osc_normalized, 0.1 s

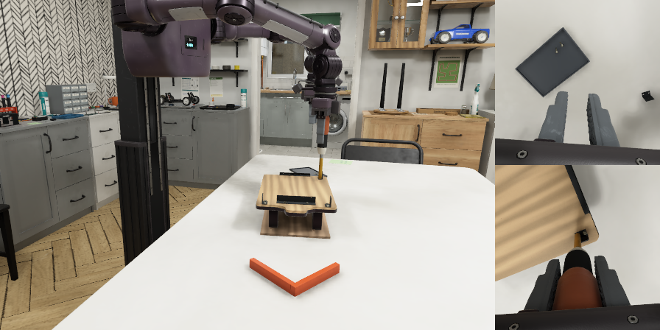R 562 13 210, -1 -1 -100, 3 100 -1, 34. L 466 292 227, 0 0 -100, -1 -100 0, 20. Base. Camera 778 -1045 395, -39 89 -25, 92 40 1

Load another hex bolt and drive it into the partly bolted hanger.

[0.001, 0.001, 0.005, 0.000, 0.000, 0.000, 0.99, 0.000, 0.000, 0.000, 0.000, 0.000, 0.000, 0.64, 0.000, 0.000, 0.000]
